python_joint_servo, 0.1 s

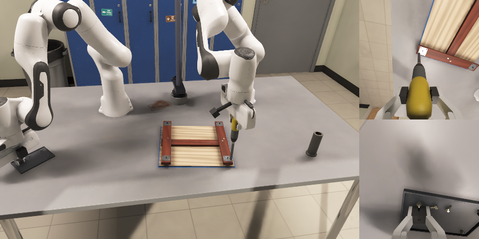R joints -46 33 1 126 -1 21 -97, 446 -743 775, 1 0 -100, -79 61 0, 2. L joints 94 41 -77 117 45 62 -85, 582 123 985, -1 3 -100, -99 -17 0, 34. Camera 1417 -241 1576, -82 14 -55, 16 99 2
right.servo_j([-0.804, 0.583, 0.022, 2.200, -0.022, 0.362, -1.687])
right.gripper.move(0.002)
left.servo_j([1.638, 0.712, -1.347, 2.038, 0.777, 1.080, -1.483])
left.gripper.move(0.034)

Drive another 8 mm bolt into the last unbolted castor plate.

right.gripper.move(0.000)
left.servo_j([1.635, 0.711, -1.348, 2.034, 0.775, 1.082, -1.483])
left.gripper.move(0.000)
